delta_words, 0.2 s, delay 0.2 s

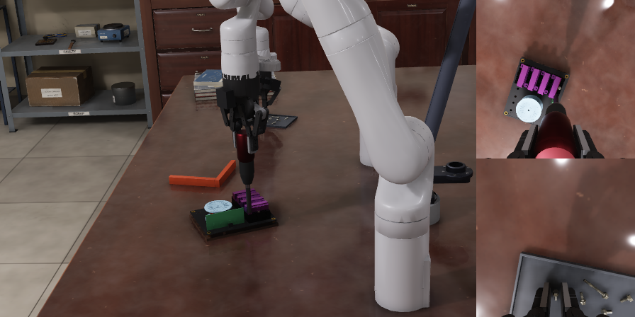R 20 736 2266, 0 100 -1, 98 0 -21, 11. L -22 560 1538, 0 100 1, 64 1 -77, 38. Camera 1524, -2 36 93, 100 7 0

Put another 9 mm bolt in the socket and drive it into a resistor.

R left 1 near 5 tipaway 0 open 1 L right 1 down 9 near 1 tipaway 0 close 10
